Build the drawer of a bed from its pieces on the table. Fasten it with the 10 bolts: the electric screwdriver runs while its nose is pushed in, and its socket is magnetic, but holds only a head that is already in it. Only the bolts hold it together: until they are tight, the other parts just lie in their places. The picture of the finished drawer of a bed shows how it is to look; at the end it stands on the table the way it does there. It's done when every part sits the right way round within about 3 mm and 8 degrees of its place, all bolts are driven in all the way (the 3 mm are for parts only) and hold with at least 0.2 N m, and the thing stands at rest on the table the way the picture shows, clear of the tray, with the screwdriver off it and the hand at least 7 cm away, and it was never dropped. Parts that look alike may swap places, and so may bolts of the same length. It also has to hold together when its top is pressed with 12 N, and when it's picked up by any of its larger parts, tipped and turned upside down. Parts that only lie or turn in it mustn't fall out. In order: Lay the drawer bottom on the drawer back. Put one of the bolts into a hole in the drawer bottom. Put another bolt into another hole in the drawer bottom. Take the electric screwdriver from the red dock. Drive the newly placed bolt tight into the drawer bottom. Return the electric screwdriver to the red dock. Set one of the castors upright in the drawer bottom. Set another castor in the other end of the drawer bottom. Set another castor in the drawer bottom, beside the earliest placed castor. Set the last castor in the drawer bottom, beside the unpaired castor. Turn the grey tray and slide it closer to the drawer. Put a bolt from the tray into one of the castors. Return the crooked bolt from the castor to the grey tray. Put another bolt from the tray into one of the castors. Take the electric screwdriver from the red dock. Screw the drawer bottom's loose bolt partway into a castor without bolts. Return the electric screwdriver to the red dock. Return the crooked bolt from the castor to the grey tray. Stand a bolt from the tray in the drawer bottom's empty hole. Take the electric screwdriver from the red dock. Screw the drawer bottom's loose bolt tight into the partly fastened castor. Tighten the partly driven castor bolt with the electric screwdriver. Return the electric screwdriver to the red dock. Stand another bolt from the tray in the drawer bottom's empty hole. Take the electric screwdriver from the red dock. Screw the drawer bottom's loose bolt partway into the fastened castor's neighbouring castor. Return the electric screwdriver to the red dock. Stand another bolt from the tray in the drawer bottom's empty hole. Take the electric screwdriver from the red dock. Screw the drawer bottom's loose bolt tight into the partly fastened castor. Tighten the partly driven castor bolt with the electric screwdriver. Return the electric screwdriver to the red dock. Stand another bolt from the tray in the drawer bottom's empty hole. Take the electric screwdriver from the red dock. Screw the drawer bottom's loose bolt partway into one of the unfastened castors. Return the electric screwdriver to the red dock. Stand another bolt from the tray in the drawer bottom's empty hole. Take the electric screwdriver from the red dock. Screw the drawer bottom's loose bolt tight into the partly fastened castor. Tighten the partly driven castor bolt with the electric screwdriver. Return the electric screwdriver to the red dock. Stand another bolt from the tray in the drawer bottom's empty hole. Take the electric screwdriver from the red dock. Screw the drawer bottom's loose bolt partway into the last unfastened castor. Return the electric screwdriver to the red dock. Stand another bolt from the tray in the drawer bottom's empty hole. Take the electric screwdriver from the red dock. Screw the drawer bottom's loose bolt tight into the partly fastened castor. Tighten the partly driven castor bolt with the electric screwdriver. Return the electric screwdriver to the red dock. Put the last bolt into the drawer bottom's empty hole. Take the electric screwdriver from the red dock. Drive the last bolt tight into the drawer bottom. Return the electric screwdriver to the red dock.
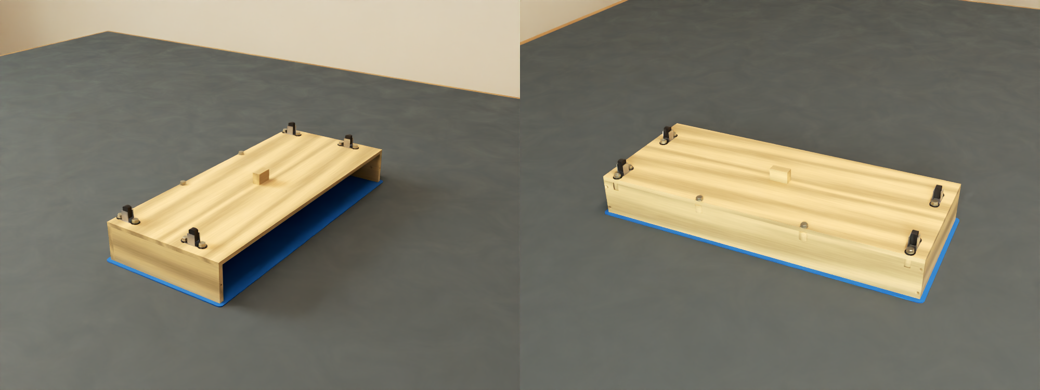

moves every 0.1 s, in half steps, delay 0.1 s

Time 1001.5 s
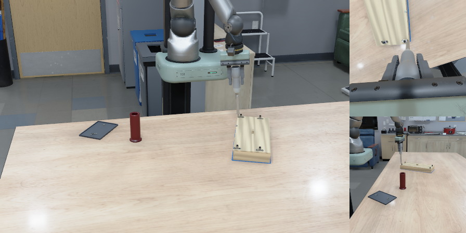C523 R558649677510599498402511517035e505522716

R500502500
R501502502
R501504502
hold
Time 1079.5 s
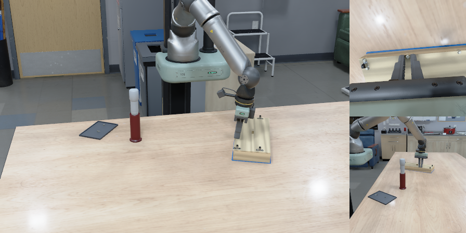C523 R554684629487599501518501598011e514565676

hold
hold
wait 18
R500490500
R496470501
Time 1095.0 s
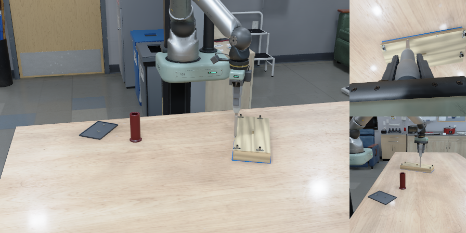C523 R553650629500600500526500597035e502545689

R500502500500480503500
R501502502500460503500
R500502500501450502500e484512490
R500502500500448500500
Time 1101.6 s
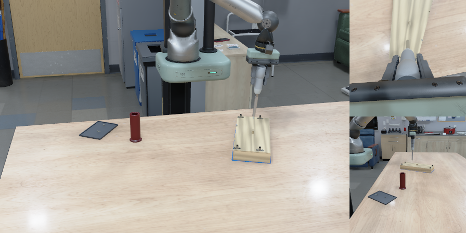C523 R578641656492600499400492497035e506546688

R546506553501530504500
R541508547500524503500
R534510542500516503500e533502502
R521516529501510502500
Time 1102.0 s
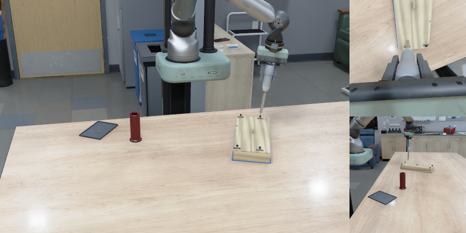C523 R587643666489599501402489515035e515545689

R513518515
R504510505
R501502502
hold
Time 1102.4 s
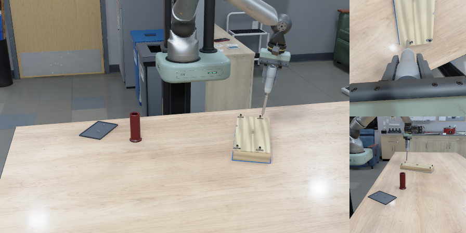C523 R589646668489599502402489517035e517546688

hold
hold
hold
hold
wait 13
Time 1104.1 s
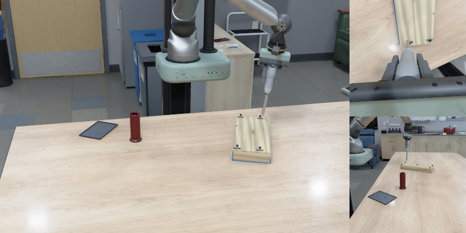C523 R589646668489599502402489517035e517546688

hold
hold
hold
hold
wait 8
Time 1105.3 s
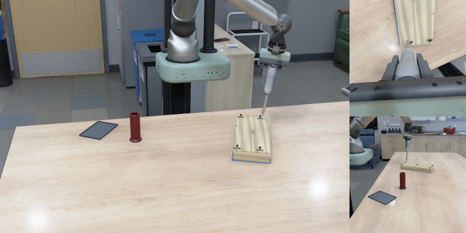C523 R589646668489599502402489517035e517546688

hold
hold
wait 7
R501500504
R502506512
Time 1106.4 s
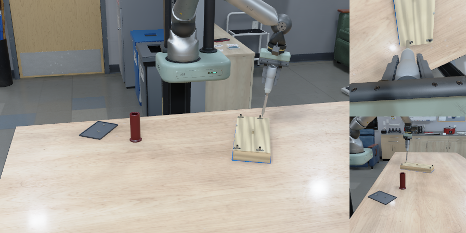C523 R589646669489599502402489517035e517546688

R503510513
R503510510
R504508507
R501504504
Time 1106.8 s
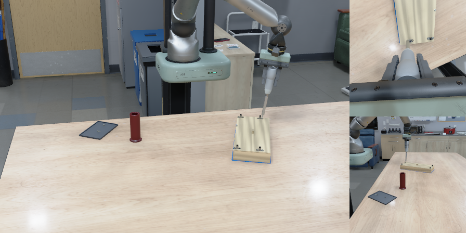C523 R589648671489599502402489517035e518546688

R501502502
R500502500
hold
R500500500
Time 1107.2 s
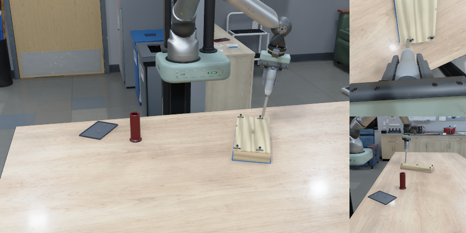C523 R590649671489599502402489517035e519547688

R500502500
R500504500
hold
R500500500
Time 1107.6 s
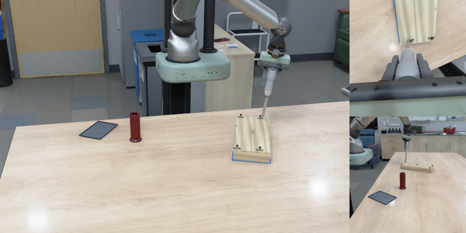C523 R590650671489599502402489517035e519547688

hold
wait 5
R502500499
R503502500
hold
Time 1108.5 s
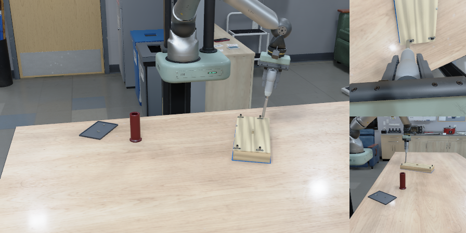C523 R590650671489599502402489517035e519548688

R500500500
R500502500
R500502500
hold
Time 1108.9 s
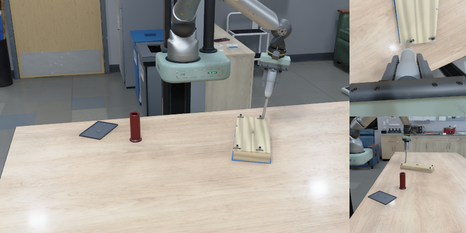C523 R590651671489599501402489517035e519548687

R500500500
hold
hold
hold
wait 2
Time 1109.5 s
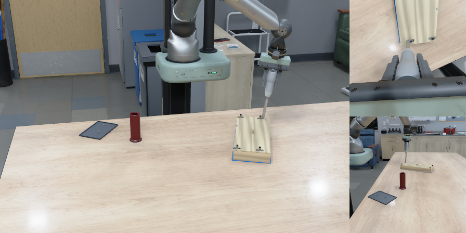C523 R590651671489599502402489517035e519548687

hold
R497502503
hold
R499502498
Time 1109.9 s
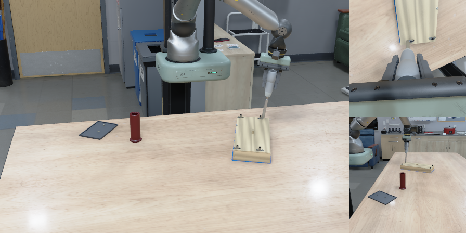C523 R590651672489599501402489517035e519547688

R499500496
R503500497
R503500500497500500500
R501500504
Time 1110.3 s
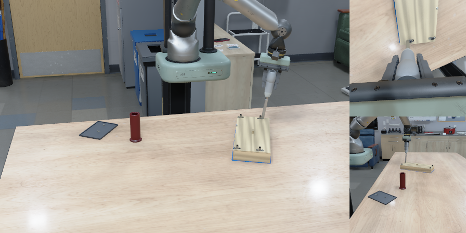C523 R590651671489599502402489517035e520548687

R498500504
hold
R499500498
R497500500500500497500
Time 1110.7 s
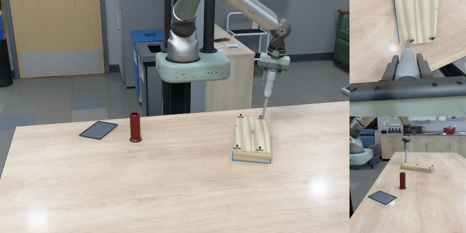C523 R590651672489599501402489517035e519547688

R493498501499500493500
R488498502498500488500e469492500
R487500500498500488500
R487500500497500490500
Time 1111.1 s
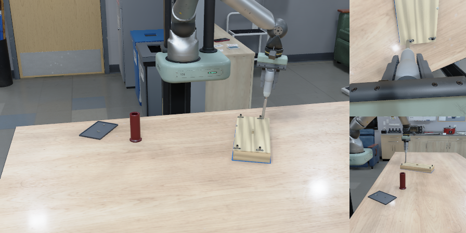C523 R588651672495600500402495517035e514545688

R491500502498500491500
hold
hold
hold
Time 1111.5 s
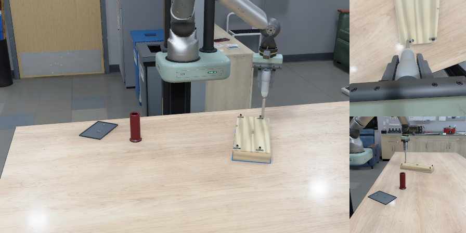C523 R586651672500600499401500517035e511544689

hold
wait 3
R500502500
R499504498
R499506498
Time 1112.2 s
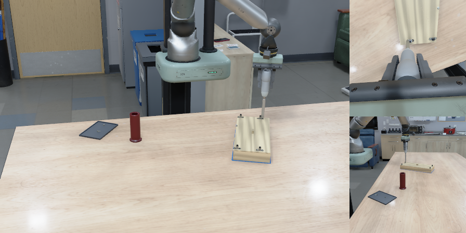C523 R586651672499600499401500517035e511544689

hold
R500506500
R500508500
hold
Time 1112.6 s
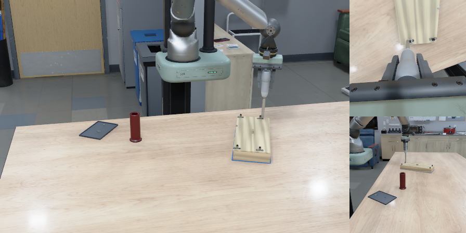C523 R586651672500600499401500517035e511545689

hold
hold
hold
R500506500
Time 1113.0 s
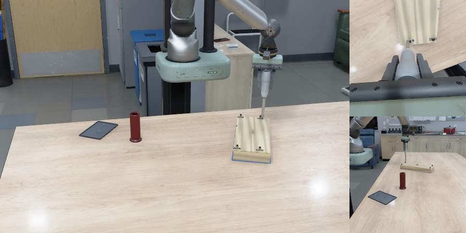C523 R586651672500600499401500517035e511545689

R500508500
hold
hold
hold
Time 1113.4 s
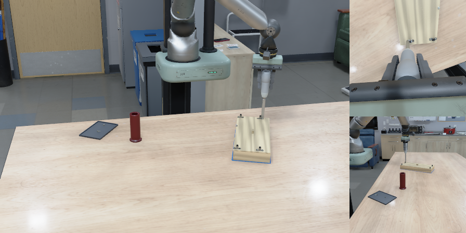C523 R586651672500600499401500517035e511545689

hold
hold
hold
hold
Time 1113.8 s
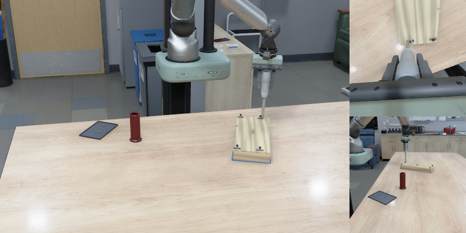C523 R586651672500600499401500517035e511545689

hold
R500502500
R502498499
hold
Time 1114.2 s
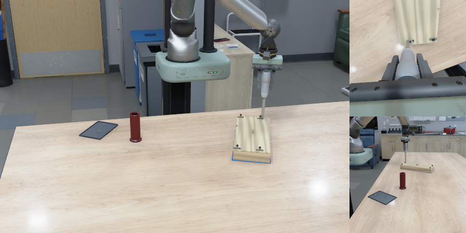C523 R586651672500600499401500517035e511544689

hold
hold
hold
hold
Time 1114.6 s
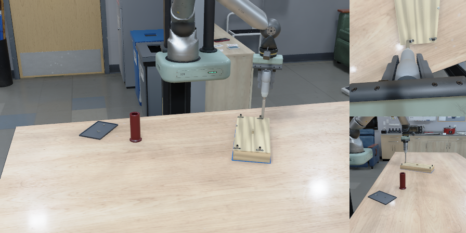C523 R586651672499600500401499517035e511545689

hold
hold
R504502499500500503500
R519504498503500516500
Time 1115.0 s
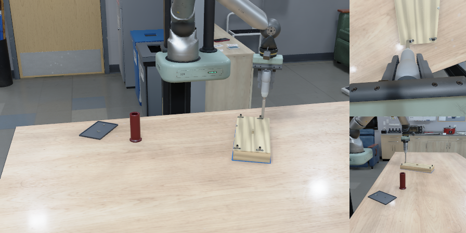C523 R586651672499600500401499517035e512545689

R533506493506500529500
R540508493505500535500
R540510493505500535500e597556485
R539512491507500533500
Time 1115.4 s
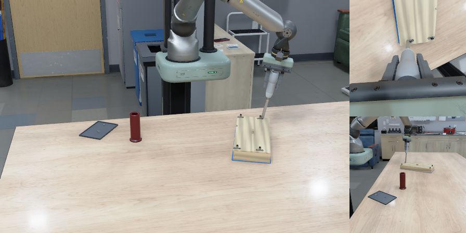C523 R593652671477597503404476517035e531554686

R536512491507500531500
R527510496502500522500
R517504499499498508500
R507496499499498496500
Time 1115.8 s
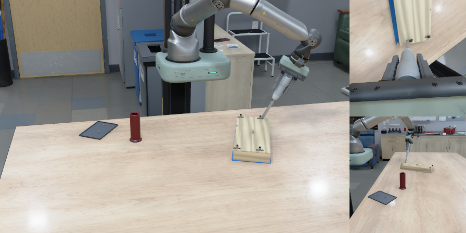C523 R600654670456590507412456516035e546564686

R497490500498500488500
R490484503497502487500
R488482505497500484500
R484480506496500483500
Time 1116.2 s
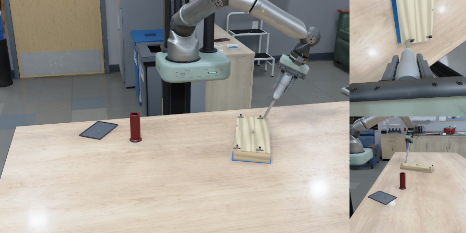C523 R599652670464593505408464516035e539558686

R480478504498500481500
R481478502498500481500e446470503
R483482501497500484500
R486486501498500488500
